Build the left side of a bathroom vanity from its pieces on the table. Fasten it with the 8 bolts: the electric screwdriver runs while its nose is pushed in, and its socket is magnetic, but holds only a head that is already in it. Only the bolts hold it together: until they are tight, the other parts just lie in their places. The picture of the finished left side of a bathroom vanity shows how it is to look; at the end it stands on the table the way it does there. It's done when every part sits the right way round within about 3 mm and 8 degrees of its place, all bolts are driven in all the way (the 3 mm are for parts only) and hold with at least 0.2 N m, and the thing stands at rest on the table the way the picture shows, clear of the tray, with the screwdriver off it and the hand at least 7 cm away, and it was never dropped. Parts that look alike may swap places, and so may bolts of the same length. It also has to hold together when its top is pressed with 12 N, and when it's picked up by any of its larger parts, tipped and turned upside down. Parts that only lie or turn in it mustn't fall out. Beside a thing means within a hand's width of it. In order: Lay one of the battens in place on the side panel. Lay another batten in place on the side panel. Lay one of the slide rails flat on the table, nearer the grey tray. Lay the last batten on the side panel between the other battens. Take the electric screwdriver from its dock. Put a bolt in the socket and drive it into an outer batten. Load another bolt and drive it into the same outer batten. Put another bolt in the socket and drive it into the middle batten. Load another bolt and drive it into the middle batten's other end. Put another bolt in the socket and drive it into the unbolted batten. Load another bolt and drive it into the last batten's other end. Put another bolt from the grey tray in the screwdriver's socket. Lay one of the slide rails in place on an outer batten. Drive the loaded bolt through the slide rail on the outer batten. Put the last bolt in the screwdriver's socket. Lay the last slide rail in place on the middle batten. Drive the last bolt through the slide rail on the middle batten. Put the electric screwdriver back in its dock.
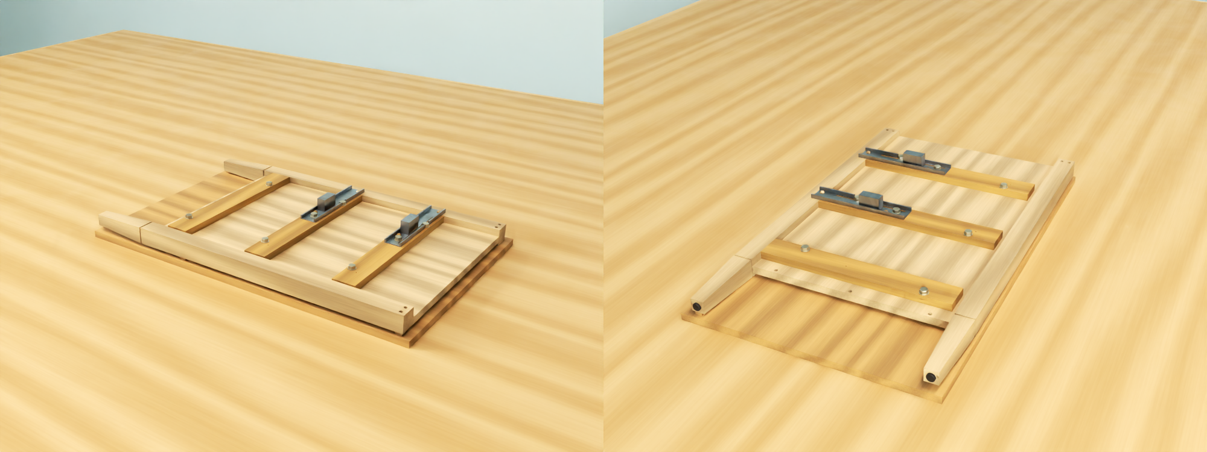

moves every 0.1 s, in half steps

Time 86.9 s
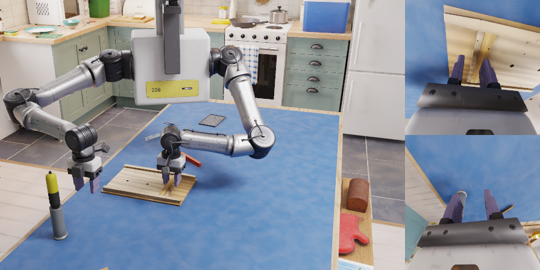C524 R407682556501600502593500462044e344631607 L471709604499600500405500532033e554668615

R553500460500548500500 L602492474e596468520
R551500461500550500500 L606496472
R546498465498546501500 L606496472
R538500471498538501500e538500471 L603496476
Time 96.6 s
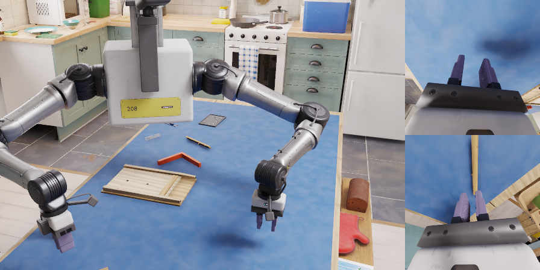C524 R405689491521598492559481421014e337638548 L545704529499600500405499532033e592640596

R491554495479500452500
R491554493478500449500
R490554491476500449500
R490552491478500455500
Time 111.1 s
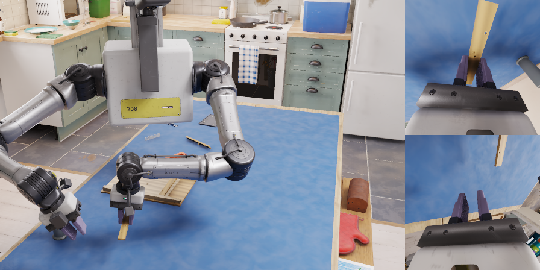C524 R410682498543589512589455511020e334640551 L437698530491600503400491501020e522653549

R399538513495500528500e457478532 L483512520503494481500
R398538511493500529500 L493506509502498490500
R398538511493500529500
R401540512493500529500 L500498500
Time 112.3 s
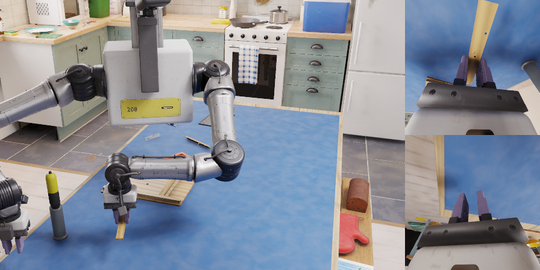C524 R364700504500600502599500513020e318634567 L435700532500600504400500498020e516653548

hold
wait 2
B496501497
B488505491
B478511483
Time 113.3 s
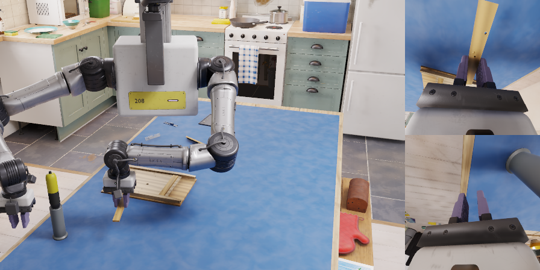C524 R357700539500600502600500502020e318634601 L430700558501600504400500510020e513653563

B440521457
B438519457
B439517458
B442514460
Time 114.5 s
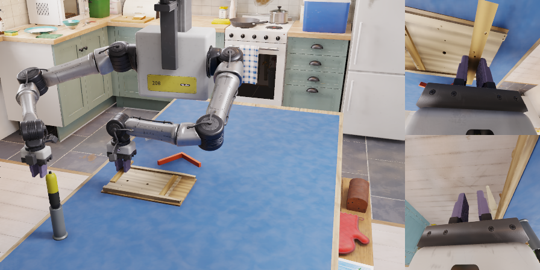C524 R347700611501600502598500479020e325634687 L423699614501600504405500532020e505653602

hold
hold
hold
hold
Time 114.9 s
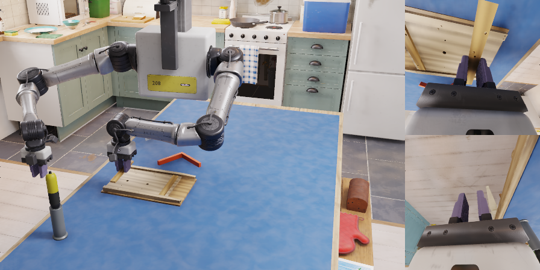C524 R347700612501600502598500479020e325634687 L423700614501600504405500532020e505653602

hold
hold
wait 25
L502502504
L503506512
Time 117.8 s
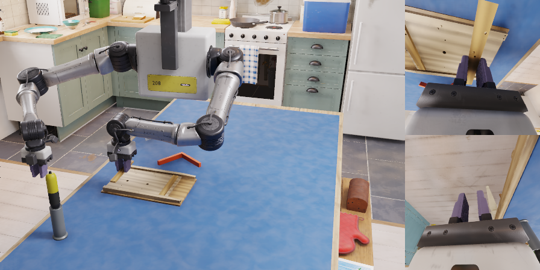C524 R347700612501600502598500479020e325634687 L423700614501600504405500532020e505653602

L505512526
L509522546
L512530558
L511534556
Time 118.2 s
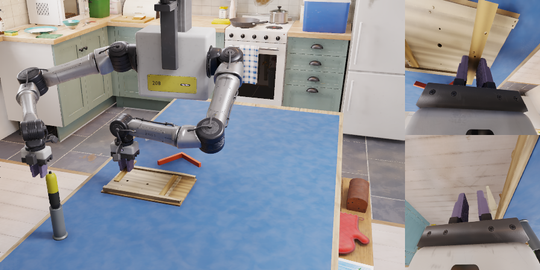C524 R347700612501600502598500479020e325634687 L425704623501600504405500532020e506658604

L507534543
L503528523
L501520506
L502512499
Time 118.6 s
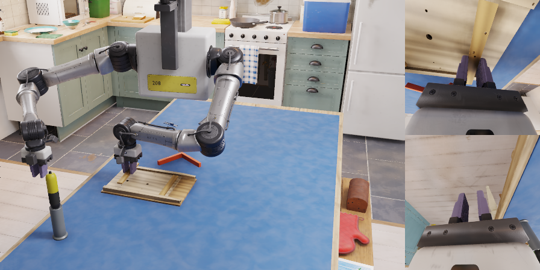C524 R347700612501600502598500479020e325634687 L426710629501600504405500532020e506662607

hold
hold
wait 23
L498502501
L498508501502500499500
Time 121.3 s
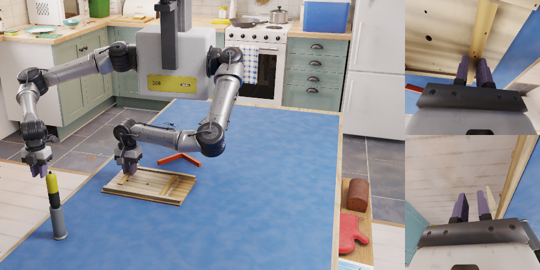C524 R347700612501600502598500479020e325634687 L426711629501600504405500532020e506662607

L498514501
L500512500502500499500
L499508498
L498506496
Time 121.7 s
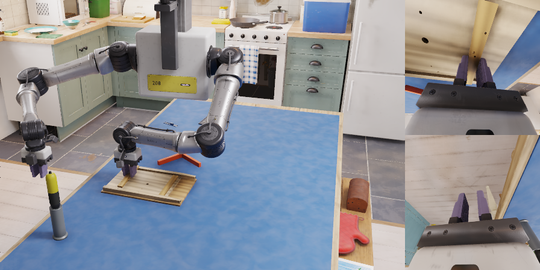C524 R347700612501600502598500479020e325634687 L426713629502600505405500532020e506663607

L498504496
L498500496498500501500
L500500496
L501502497
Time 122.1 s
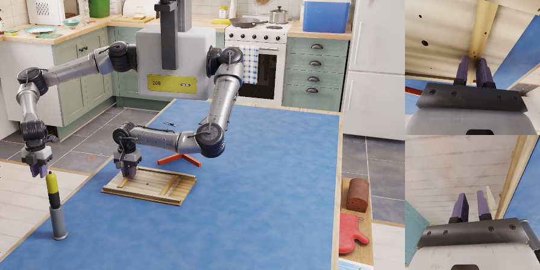C524 R347700612501600502598500479020e325634687 L426714628502600505405500532020e506663607

L500504500
L500504500498500501500
L500504500496500502500
hold
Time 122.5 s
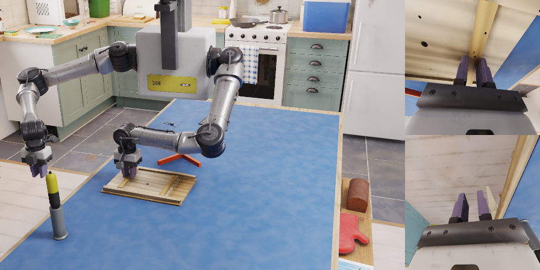C524 R347700612501600502598500479020e325634687 L426715628501600503405500532020e506664608

hold
hold
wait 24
L500504500498500501500
L500506500496500502500
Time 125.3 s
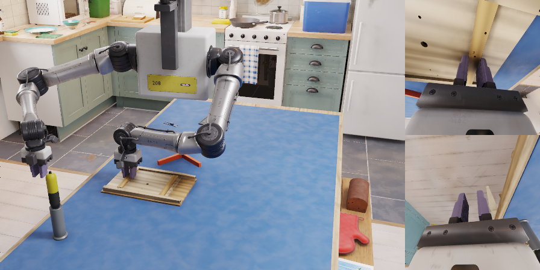C524 R347700612501600502598500479020e325634687 L426715628501600502405500532020e506664608

L501506502496500502500
L501504502498500501500
L501504502
L500504500
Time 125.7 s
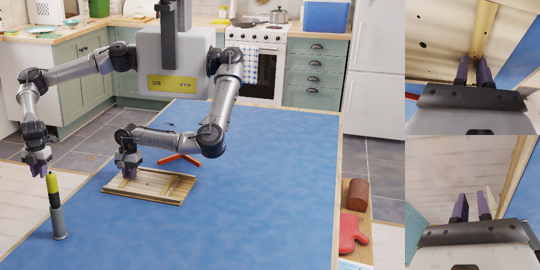C524 R347700612501600502598500479020e325634687 L426716628500600500405500532020e507664608

L500504500
L498504501
hold
hold
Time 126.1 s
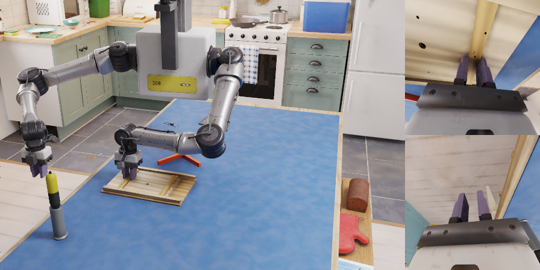C524 R347700612501600502598500479020e325634687 L426716628500600499405500532020e506664608

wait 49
L501504502500500500514
L501504502500500500513
hold
hold
hold
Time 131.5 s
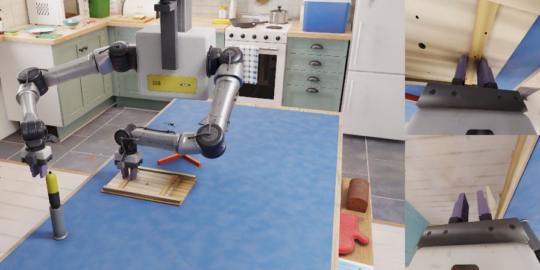C524 R347700612501600502598500479020e325634687 L426717628500600499405500532028e507665608

L500500500
R502500499500502500524 L498496501
R514500496500506500500 L498484501e497488493
R532500488500510500500 L505470496
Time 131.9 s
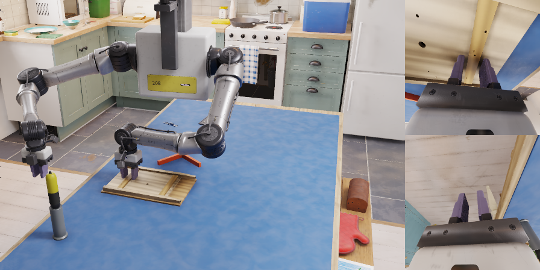C524 R348700612501600502597500477020e325634686 L426715629500600499405500532033e506664608

R554500479500518500500 L525460483
R572500471500524500500 L546462471
R584502468500528500500 L568478460
R590502466500532500500 L580492453
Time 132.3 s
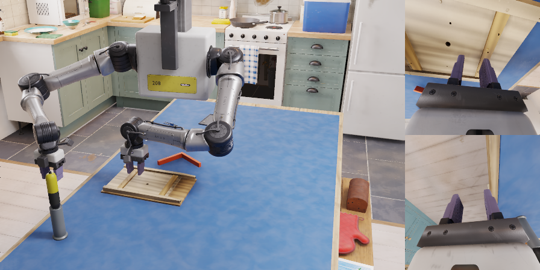C524 R363700606501600502592500461044e329638678 L435708623500600499405500532033e516660603

R592500467500534500500 L587498450
R591500468500532500500 L589498449502500499500e597478487
R591502468500532500500 L589496449
R590502466500532500500 L589496449
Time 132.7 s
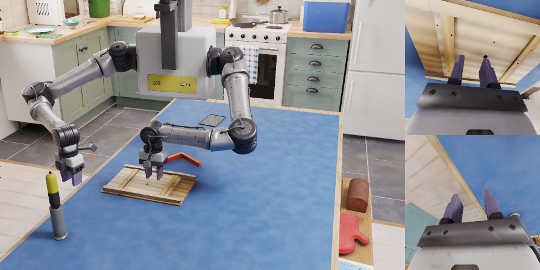C524 R383700599501600502579500439044e337644665 L454707612500600500405500532033e537656600

R588500467500532500500 L587496450
R584500468499530498500 L587496450
R574500475500526500500 L587496450e587470510
R559502481498520501500 L587496450
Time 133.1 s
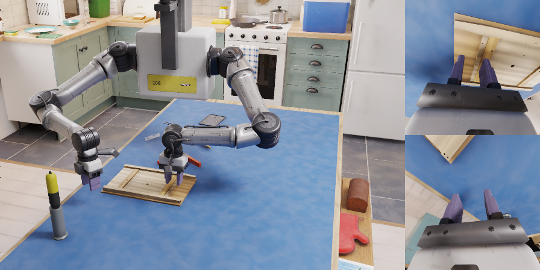C524 R401700592502600501564500423044e348649653 L473706601500600500405500532033e557650602

R542500486498514501500 L585496450
R523500492500510500500 L585496450
R509500496 L585496450
L585496450
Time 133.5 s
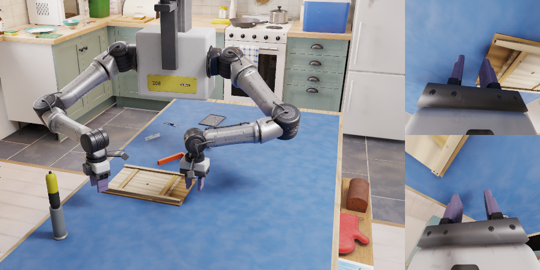C524 R408700590501600501557500418044e352650649 L490705591500600500405500532033e573645607

L587498450e559468527
L587498450
L585496450
L581496455
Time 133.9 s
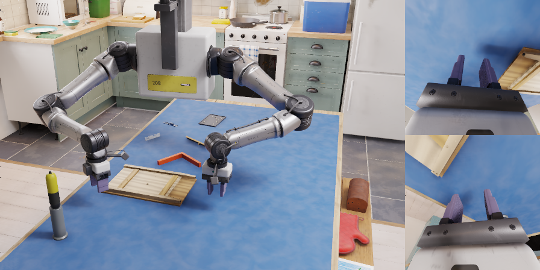C524 R408700590501600501557500418044e352650649 L509705580500600500405500532033e585638613

L570494459500500500500
L557496467
L540498476
L525498487
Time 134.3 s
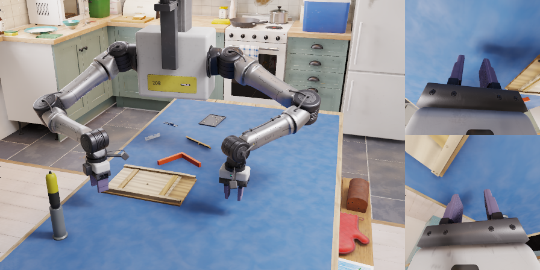C524 R408700590501600501557500418044e352650649 L524704571499600500405499532033e591636617

L511498495
hold
hold
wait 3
B497500500
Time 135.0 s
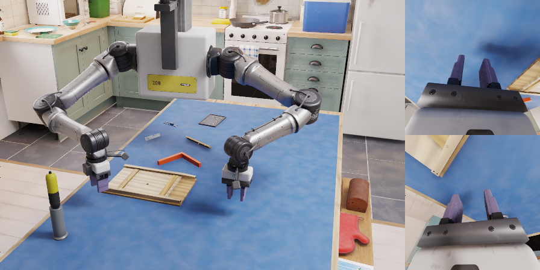C524 R408700590501600501557500418044e352650649 L526704570499600500405500532033e592635618

B490501500
B482502500
B474502500
B466503500
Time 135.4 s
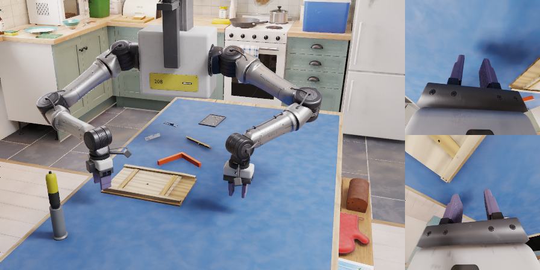C524 R410700596501600501557500418044e354650656 L528703577500600500405500532033e594635624

B460504499
B454504499
B448505500
B443505500
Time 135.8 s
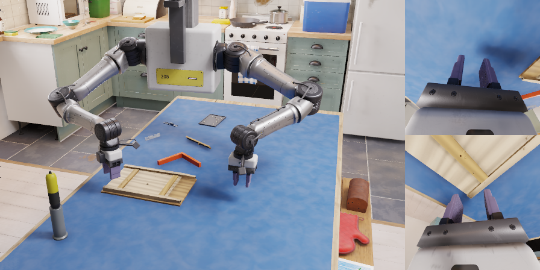C524 R415700615501600501557500418044e360650675 L533703596499600500405500532033e600635643

B438505500
B435506499
B433506499
B431506500
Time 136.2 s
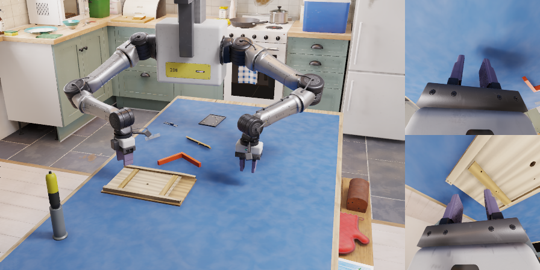C524 R423700639501600501557500418044e369650702 L541704619499600500405500532033e608635670

B430507500
B429507499
B430506499
B432505500
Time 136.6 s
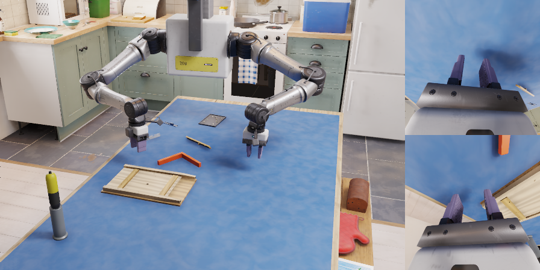C524 R434700672501600501557500418044e378650732 L552704652500600500405500533033e618635699

B435505500
B438506499
B442506499
B446504500
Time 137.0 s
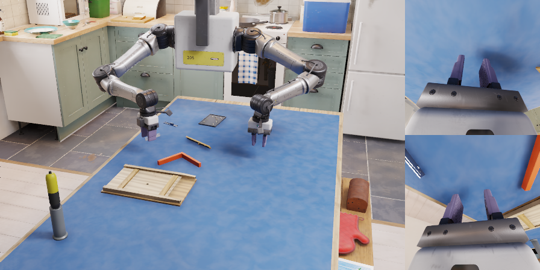C524 R441700696501600501557500418044e387650758 L559704676500600500406500533033e626635725

B452503500
B459504500
B466504500
B472502500
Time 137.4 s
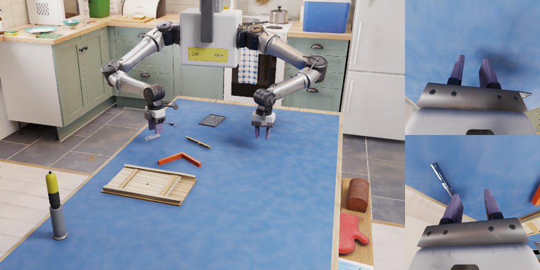C524 R447700715501600501557500418044e393650776 L565704695499600500406500533033e632635743

B479501499
B487501499
hold
hold
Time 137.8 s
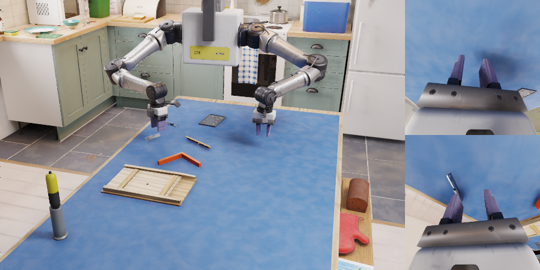C524 R450700723501600501557500418044e394650783 L567704703500600500406500533033e634635749

hold
hold
hold
hold
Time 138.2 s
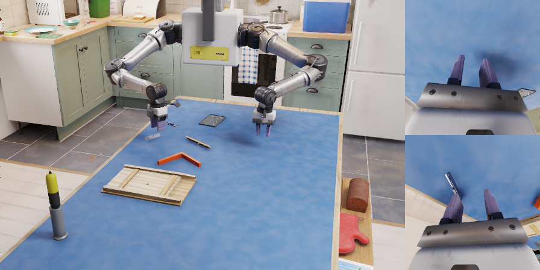C524 R449700722501600501557500418044e394650782 L567704702499600500406500533033e633635749

hold
hold
hold
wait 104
R500502504497500499466
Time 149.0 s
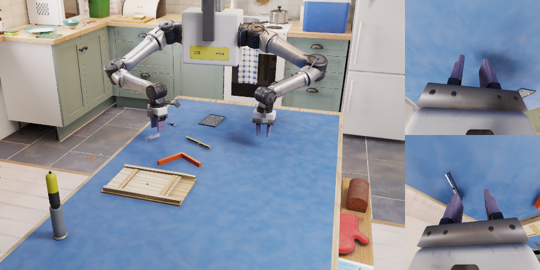C524 R449700722501600501557500418044e394650782 L567704702499600500406500533033e633635749

R497506514494498496500
R492516527489496489500
R488524544482492484500
R488532553477492482500
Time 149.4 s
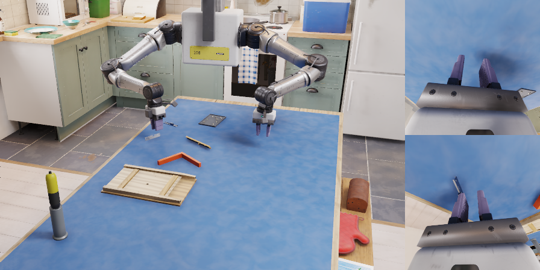C524 R447704730510599490560486421017e388652791 L567704702499600500406500533033e633635749

R489538550478492483500
R493538535484494487500
R498534516492496492500
R502530504496498495500
